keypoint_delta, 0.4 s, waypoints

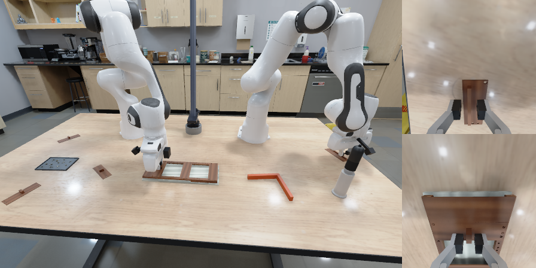R -187 491 663, 0 100 0, 10 0 99, 16. L 684 504 758, 0 100 0, -98 0 -20, 22. Camera 532, -1 46 89, 100 1 0

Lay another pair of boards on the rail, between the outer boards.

R473467500488499491511499509 L500512501521500505479500496
